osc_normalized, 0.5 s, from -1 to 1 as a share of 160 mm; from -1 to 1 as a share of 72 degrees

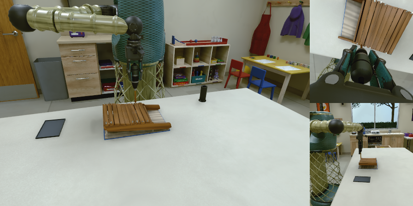R 554 -22 217, 0 0 -100, 18 -98 0, 35. Base. Camera 1463 4 517, -89 8 -45, 8 100 2

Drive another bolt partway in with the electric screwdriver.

[0.005, -0.028, 0.041, 0.000, 0.000, 0.000, 0.55, 0.000, 0.000, 0.000]
